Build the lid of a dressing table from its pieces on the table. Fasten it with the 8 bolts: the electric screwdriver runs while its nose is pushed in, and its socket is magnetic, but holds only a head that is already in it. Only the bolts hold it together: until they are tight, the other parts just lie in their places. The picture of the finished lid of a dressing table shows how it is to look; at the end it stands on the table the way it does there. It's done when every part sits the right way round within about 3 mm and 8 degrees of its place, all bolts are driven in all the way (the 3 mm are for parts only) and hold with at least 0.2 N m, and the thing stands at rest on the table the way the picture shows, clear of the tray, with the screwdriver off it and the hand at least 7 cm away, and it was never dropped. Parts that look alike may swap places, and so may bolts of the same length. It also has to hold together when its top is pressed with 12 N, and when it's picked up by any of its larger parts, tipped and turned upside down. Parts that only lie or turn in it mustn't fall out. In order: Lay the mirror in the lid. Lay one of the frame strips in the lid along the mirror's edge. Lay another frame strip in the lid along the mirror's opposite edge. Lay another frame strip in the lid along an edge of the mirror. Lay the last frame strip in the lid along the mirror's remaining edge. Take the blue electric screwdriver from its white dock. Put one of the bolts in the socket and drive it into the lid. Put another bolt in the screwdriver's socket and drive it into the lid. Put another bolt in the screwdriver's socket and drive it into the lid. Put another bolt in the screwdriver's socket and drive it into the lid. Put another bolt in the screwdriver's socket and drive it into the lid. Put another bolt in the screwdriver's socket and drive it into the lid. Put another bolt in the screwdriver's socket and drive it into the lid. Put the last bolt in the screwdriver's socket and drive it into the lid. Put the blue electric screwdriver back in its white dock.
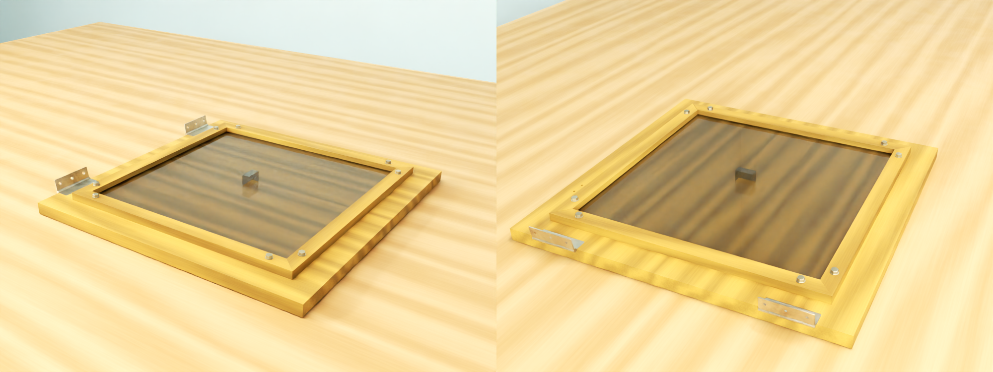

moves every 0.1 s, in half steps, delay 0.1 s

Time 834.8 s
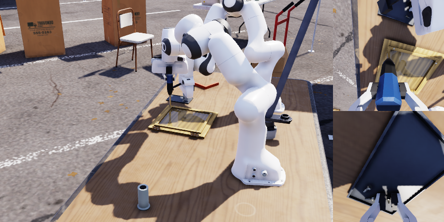C525 R531723772499600500477500597013e601586796 L507677731501600501599499490032e544591622

L502510499
R500498500 L500510500
R501488502 L501512502
R503476503500500500496 L503514501
R511464504 L502512499
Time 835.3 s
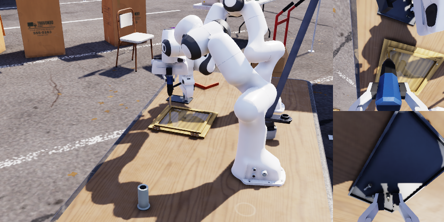C525 R532721772499600500477500597014e603584795 L507679731500600500599500490032e544592622

R519458503 L501512497
R519464505 L499512498
R514476503 L497512499
R507490501 L498512501
hold
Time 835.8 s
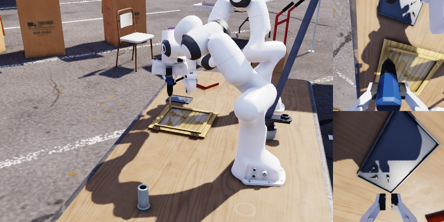C525 R535713773499600500477500597009e609577791 L507679731501600501599499490032e543592622

hold
hold
L500510500
hold
L501512502
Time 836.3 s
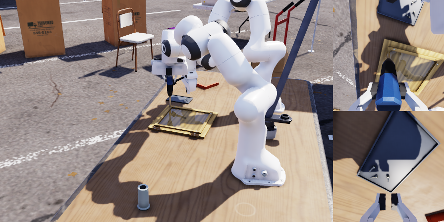C525 R535713773499600500477500597009e609577791 L507679731501600500599499490032e543592623

hold
L500512500
hold
L501512497
hold
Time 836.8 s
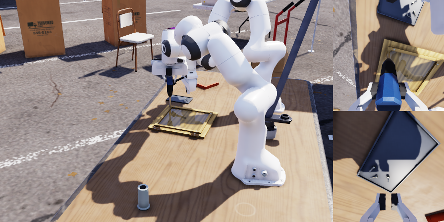C525 R535713773499600500477500597009e609577791 L507680731501600500599499490032e543592623

L500512500
L500512500500500500500
hold
hold
hold
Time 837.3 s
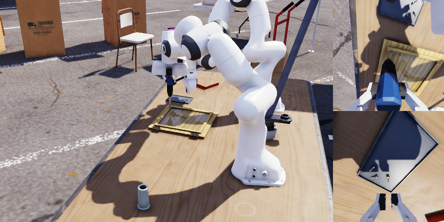C525 R535713773499600500477500597009e609577791 L507680731501600500599499490032e543592623

L502512499
hold
L501512497
hold
hold
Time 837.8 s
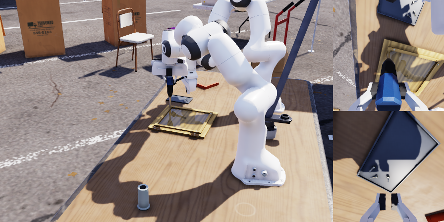C525 R535713773499600500477500597009e609577791 L507680731501600500599499490032e543592623

hold
hold
L499512498
hold
hold
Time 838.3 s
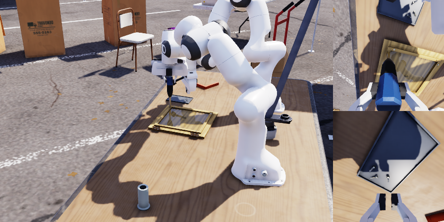C525 R535713773499600500477500597009e609577791 L507680731501600500599499490032e543592623

L500512500
L502512499
hold
L501512497
hold
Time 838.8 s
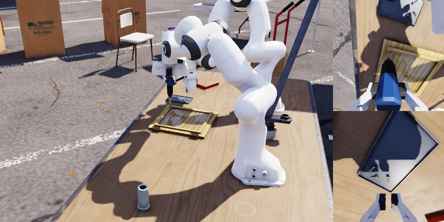C525 R535713773499600500477500597009e609577791 L507680731501600500599499490032e543592623

hold
hold
hold
hold
hold
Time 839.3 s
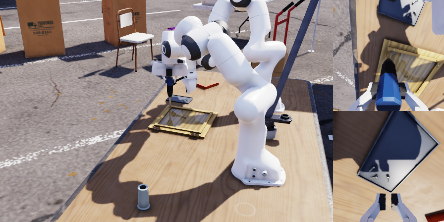C525 R535713773499600500477500597009e609577791 L507681731501600500600499491032e543592623

hold
hold
hold
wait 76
R500504500 L502506499
R499514498500498500500 L502496499
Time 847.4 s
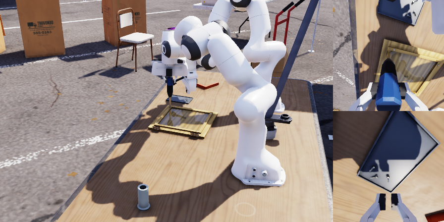C525 R535714773499600500477500597009e609577791 L507680731501600500599499490032e543592623

R499524498500496500500 L502478499
R498530501500494500500 L503452497
R499528503500494500500 L506422489
R500524500 L509406474
R500518500500498500500 L513406459
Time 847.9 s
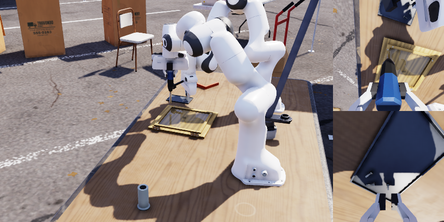C525 R535720773500600500473500596009e605582794 L509667728500600501599500490032e547585618

R500512500 L517400453
R500508500 L518398451
R499506498 L514398448
R499506498 L513406449
L516418456
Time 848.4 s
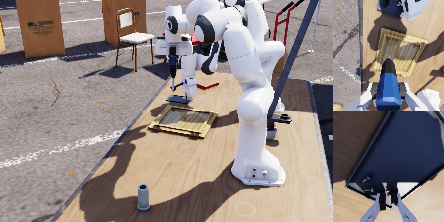C525 R535723773500600500473500596009e603584795 L513642715500600501599500490032e559571606

R502502499 L519436474
R502502499 L518462505
R502504499 L512486528e481512512
L508502534
L505504526
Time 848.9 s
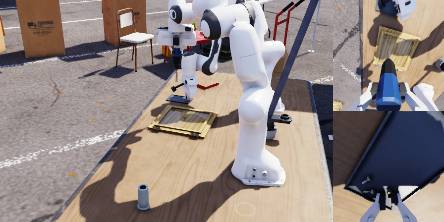C525 R535724772500600500473500596009e602584795 L516634716501600500599499490032e560571605

L502502514
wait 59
R500500500500500500491
hold
hold
hold
hold
hold
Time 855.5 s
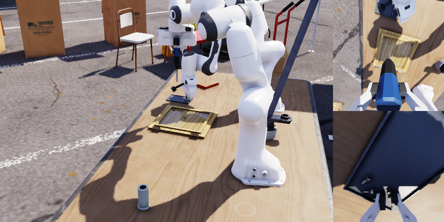C525 R535724773500600500473500596009e602584796 L517635718501600500599499490032e559571606

hold
hold
hold
hold
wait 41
R498492501
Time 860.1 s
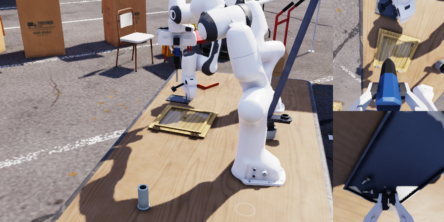C525 R535724773500600500473500596002e602584796 L517635718501600500599499490032e559571606

R497480499
R498468501500506500500
R500462500500516500500
R499464503500534500500
R501478502500552500500
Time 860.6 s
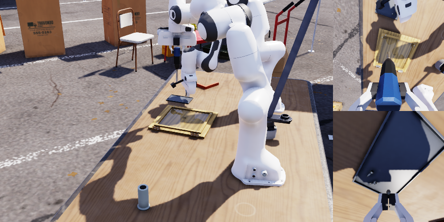C525 R535716773499600500485500599002e607579791 L517635718501600500599499490032e559571607

R501488502500566500500
R500492500500570500500
R497490499500570500500
R500492500500570500500
R498492501500572500500
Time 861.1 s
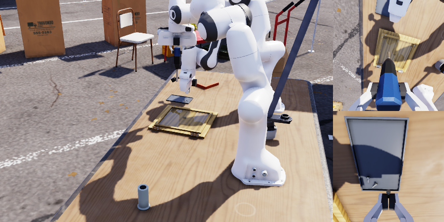C525 R535713773499600500547501588002e607575785 L517635718501600500599499490032e559571607

R500492500500572500500
R498490501502572499500
R500490500502572499500
R500490500500572500500
R500492500500572500500
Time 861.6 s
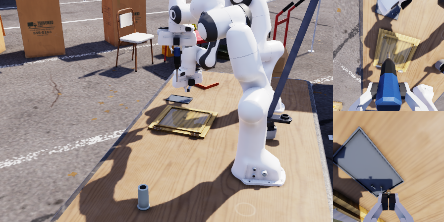C525 R535711773499600500592501539002e607572778 L517635718501600500599499490032e559571606

R500492500500572500500
R499490498500572500500
R500490500500572500500
R500490500500572500500
R500492500500572500500
